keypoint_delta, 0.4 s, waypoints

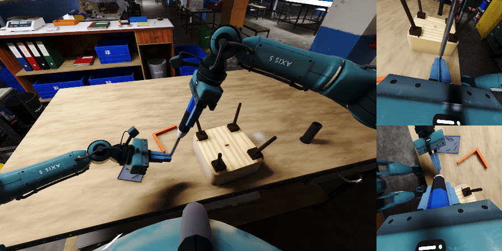R 4 289 339, -36 93 -8, -14 3 99, 31. L -73 454 320, 88 42 21, 23 0 -97, 2. Base. Head 2 43. Camera 576, 0 68 73, 100 0 0

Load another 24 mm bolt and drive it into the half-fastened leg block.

R500499500496501530505499469 L502492501500499496498499505 B500500500 E501500
